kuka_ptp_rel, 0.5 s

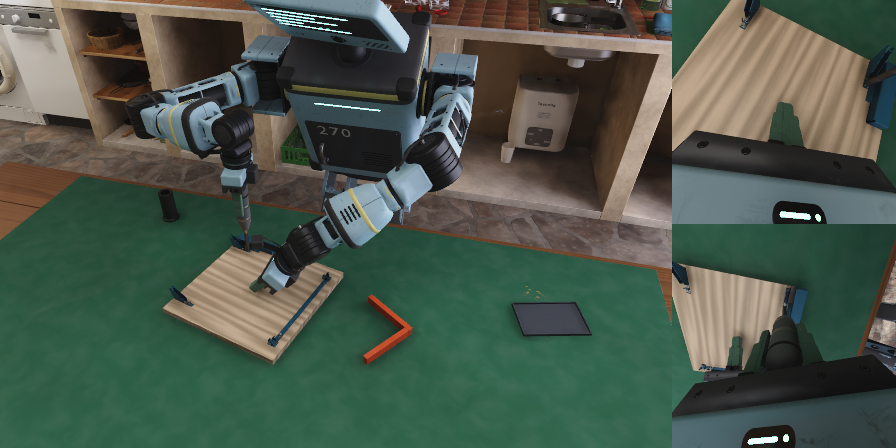R joints 113 46 -76 122 -90 102 -25, 427 -195 156, 0 -4 -100, -98 -17 0, 35. L joints 123 3 -124 71 -32 27 -61, 555 -117 29, 0 -67 -74, -100 0 -1, 0. Torso joints 363. Base. Camera 1361 321 889, -76 -23 -60, -28 96 -1

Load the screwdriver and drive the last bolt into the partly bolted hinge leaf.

R: PTP_REL {A1 -0.27, A2 0.02, A3 -0.16, A4 0.05, A5 -0.34, A6 -0.20, A7 0.00}
R: GRIP(25.2)
